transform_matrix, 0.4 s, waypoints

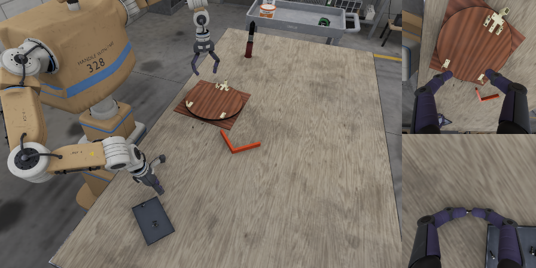R 426 -257 1, 20 28 -94, 79 -61 -1, 8, tips 0 -12 130, 0 12 131. L 402 287 171, 15 -10 -98, 89 44 9, 64, tips 0 40 146, 0 -40 146. Base. Camera 759 -700 824, -25 65 -71, 93 37 1
right matrix: 0.575 0.792 0.205 0.426 0.742 -0.611 0.277 -0.257 0.344 -0.007 -0.939 0.001; gripper: 0.008; thumb: 0.000 -0.012 0.130; index: 0.000 0.012 0.131
left matrix: -0.428 0.892 0.148 0.402 0.891 0.444 -0.097 0.287 -0.152 0.091 -0.984 0.171; gripper: 0.064; thumb: 0.000 0.040 0.146; index: 0.000 -0.040 0.146
base: 0.000 0.000 0.000

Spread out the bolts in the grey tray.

right matrix: 0.574 0.793 0.205 0.426 0.743 -0.609 0.276 -0.257 0.344 -0.007 -0.939 0.001; gripper: 0.021; thumb: 0.000 -0.019 0.130; index: 0.000 0.019 0.131
left matrix: -0.428 0.892 0.149 0.402 0.891 0.444 -0.097 0.287 -0.152 0.091 -0.984 0.171; thumb: 0.000 0.041 0.146
